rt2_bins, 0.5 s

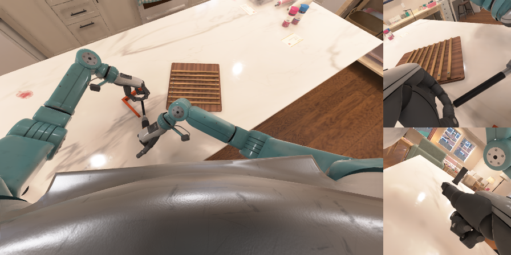R 276 162 25, -22 26 -94, -22 93 31, 0, tips 65 95 79, 22 38 60, 5 36 57. L 487 198 49, -31 -12 -94, -30 95 -2, 0, tips 18 -39 106, 19 -51 108, 7 -45 63. Base. Head -4 68. Camera 136 -4 549, 37 -3 -93, -7 -100 0

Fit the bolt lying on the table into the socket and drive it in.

0 128 128 128 128 128 128 255 128 128 128 128 128 128 128 128 128 128 128 129 122 125 129 255 128 129 129 128 128 128 128 128 128 128 128 128 128 128
